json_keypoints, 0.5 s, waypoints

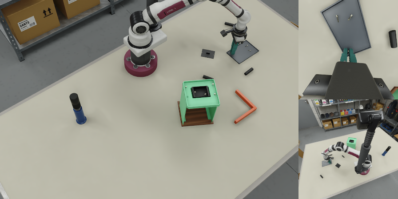R 235 425 778, 0 0 -100, 87 -49 0, 6. Camera 899 -643 2135, -43 33 -84, 61 79 0
{"arm": {"points": [235.0, 425.2, 898.3, 224.0, 431.6, 778.3, 246.6, 418.7, 778.4]}}

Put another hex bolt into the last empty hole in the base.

{"arm": {"points": [238.1, 427.3, 907.2, 232.8, 435.5, 787.2, 243.9, 418.6, 787.2]}}
